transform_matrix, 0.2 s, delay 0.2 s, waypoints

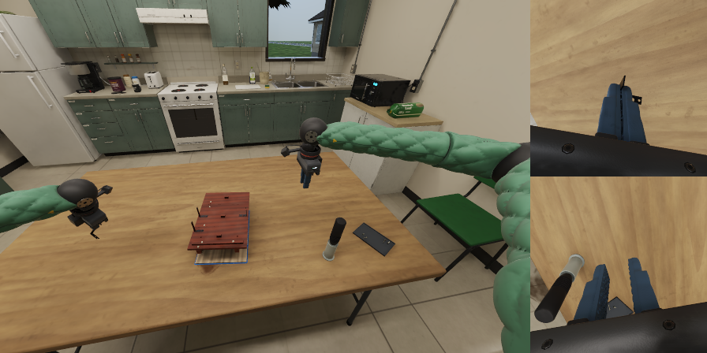R 676 -254 1042, 0 0 -100, 100 0 0, 22. L 689 545 926, 21 35 -91, -52 -75 -41, 0. Base. Camera 148 -12 1487, 79 -13 -60, -16 -99 0
right matrix: -0.005 1.000 -0.002 0.676 1.000 0.005 0.003 -0.254 0.003 -0.002 -1.000 1.042; gripper: 0.022
left matrix: 0.827 -0.522 0.207 0.689 -0.561 -0.750 0.350 0.545 -0.027 -0.406 -0.913 0.926; gripper: 0.000
base: 0.000 0.000 0.000

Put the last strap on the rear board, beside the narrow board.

right matrix: -0.005 1.000 0.000 0.676 1.000 0.005 0.006 -0.254 0.006 0.000 -1.000 1.042
left matrix: 0.849 -0.393 0.355 0.715 -0.490 -0.837 0.246 0.449 0.200 -0.382 -0.902 0.945
